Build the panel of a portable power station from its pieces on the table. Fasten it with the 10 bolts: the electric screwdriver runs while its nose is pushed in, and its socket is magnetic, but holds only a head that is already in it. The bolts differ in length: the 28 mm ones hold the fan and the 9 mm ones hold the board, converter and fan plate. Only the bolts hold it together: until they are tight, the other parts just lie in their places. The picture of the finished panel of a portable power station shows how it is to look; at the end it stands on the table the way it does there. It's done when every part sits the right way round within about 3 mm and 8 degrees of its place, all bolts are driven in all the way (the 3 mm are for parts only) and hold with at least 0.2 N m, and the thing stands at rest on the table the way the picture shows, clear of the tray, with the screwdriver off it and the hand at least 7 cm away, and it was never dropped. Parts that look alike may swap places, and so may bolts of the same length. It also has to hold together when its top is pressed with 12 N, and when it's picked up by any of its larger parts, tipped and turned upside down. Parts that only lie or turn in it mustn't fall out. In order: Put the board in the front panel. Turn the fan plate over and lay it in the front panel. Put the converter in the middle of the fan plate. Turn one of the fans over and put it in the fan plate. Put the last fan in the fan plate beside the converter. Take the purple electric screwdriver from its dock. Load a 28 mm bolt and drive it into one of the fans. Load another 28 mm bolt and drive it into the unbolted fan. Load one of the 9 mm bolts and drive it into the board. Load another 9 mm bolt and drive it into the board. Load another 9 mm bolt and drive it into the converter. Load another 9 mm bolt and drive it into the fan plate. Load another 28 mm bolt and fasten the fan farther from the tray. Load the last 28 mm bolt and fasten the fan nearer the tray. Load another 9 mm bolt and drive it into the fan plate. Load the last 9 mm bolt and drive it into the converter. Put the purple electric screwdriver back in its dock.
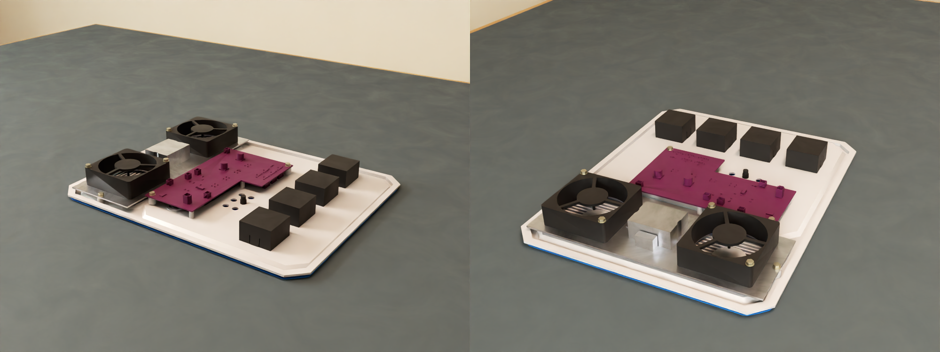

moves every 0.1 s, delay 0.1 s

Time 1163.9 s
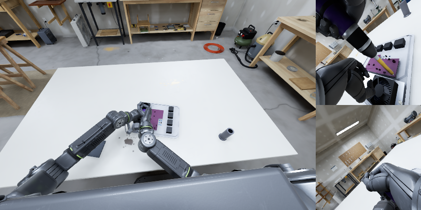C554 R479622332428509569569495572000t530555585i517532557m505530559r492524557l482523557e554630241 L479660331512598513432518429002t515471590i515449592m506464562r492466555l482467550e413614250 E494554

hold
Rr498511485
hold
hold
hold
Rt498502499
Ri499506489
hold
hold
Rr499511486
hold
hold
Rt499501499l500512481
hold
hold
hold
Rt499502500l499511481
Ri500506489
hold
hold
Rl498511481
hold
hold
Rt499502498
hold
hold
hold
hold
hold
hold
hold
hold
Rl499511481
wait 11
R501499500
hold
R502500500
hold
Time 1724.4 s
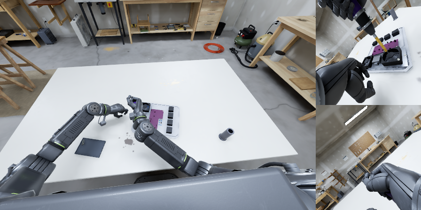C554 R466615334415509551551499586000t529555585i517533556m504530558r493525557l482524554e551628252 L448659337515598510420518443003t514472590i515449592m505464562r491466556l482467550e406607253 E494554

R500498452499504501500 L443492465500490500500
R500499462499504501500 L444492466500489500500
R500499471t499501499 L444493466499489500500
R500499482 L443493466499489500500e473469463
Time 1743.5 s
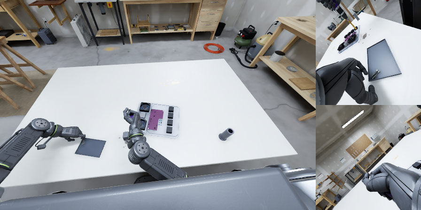C554 R461610320418509557557500582000t529555586i517533555m505530558r492525556l482524554e546624238 L383664306490600497404490473018t514482590i514439592m505463562r491466556l482467550e384588239 E494554

hold
Rl499511486
hold
Rl500511485
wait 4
Rr500510487
hold
hold
Rr499510487
hold
Rt499501499
hold
hold
hold
L501500497
Rl499510485 L503504491
L504507487
L504509486
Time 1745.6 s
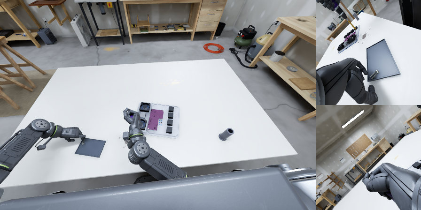C554 R461610320418509557557500582000t529555585i517533555m505530558r493525556l482524554e546624238 L384664305490599497404490473018t514482590i514439592m505463562r491466556l482467550e384588238 E494554

Ri500506492 L504508488
Rr498510487 L502507492
L502506495
Rt500500499 L501505497
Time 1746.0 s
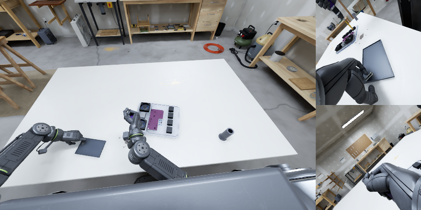C554 R461610320418509557557500582000t529555585i517533555m505530558r492525556l482524554e546624238 L384667302490600497404490473018t514482590i514439592m505463562r491466556l482467550e384589236 E494554

L501504498
hold
hold
Rr499510487
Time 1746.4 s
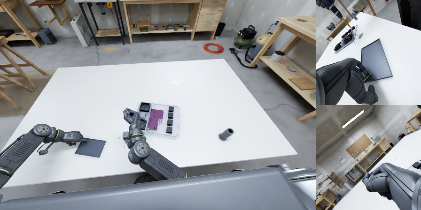C554 R461610320418509557557500582000t529555585i517533555m505530558r492525556l482524554e546624238 L384669301490600497404490473018t514482590i514439592m505463562r491466556l482467550e384589236 E494554

Rt500501500
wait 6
Rt499501500
hold
hold
hold
Rl499511486 L501500499
Rt500501500
hold
L501500499
Rr500510487
L501500499
Rt499501499
L501500499
hold
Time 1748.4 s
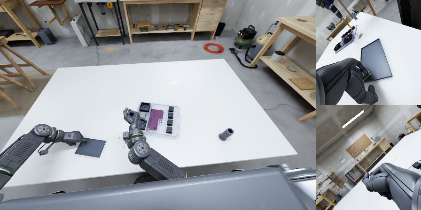C554 R466615317418509556556500583000t529555586i517533555m505530558r493525556l482524554e551629236 L389674298491600497405490472018t514482590i514439591m505463562r491466556l482467550e390595232 E494554

Rt499501498r499510487 L501500498
L502500497
L502500496
L502500495
Rt500501500r498510487 L502500494
L503500492
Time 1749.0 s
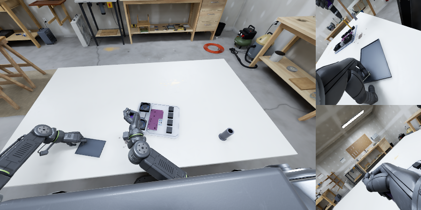C554 R466615317418509556556500583000t529555585i517533555m505530558r493525556l482524554e551629236 L389674297491600497405490472018t514482590i514439591m505463562r491466556l482467550e390595231 E494554

L503500490
L504500488
L504500488
L504500488
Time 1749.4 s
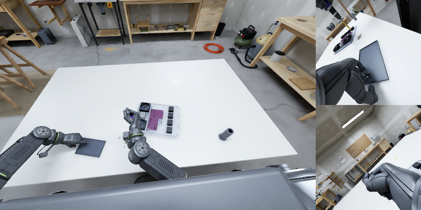C554 R466615317418509556556500583000t529555585i517533555m505530558r492525556l482524554e551629236 L390674295491600497405490472018t514482590i514440591m505463562r491466556l482467550e389594229 E494554

Rl499511485 L504500488
L503500488
Ri499506492 L504500488i500499501
Rt499501500 L504500488
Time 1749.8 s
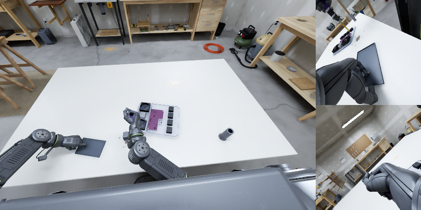C554 R466615317417509556556500583000t529555585i517533555m505530558r492525556l482524554e551629236 L391674291491600497405490471018t514482590i514440591m505463562r491466556l482467550e388592226 E494554

hold
hold
hold
Rr499510487
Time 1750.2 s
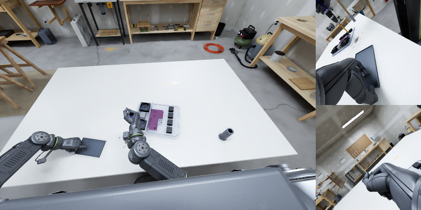C554 R466615317418509556556500583000t529555586i517533555m505530558r492525556l482524554e551629237 L392674289491600497405490472018t514482590i514440591m505463562r491466556l482467550e387591224 E494554

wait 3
Li500498501
Le514522493
hold
Rr500510487 Li499499501
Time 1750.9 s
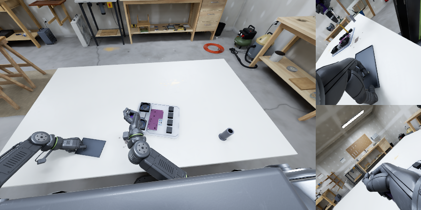C554 R465615317418509556556500583000t529555586i517533555m505530558r492525556l482524554e551629236 L392674289491600497405490472018t514482590i514439591m505463562r491466556l482467550e388592224 E494554

L500500498
L500500499
hold
L500499499
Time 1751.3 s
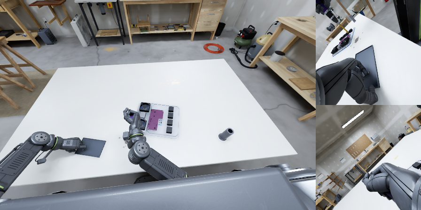C554 R465615317418509556556500583000t529555586i517533555m505530558r493525556l482524554e551629237 L392674289491600497405490472018t514482590i514439592m505463562r491466556l482467550e390596222 E494554

Rt500501499 L501494499
L501490500499500500500t500498500i500502501
L503488504496500497500t500496499i501504498r500500499e495494509
Rr499510488 L505489508493500495500t501491498i502509496m500500498r500500497l501500498
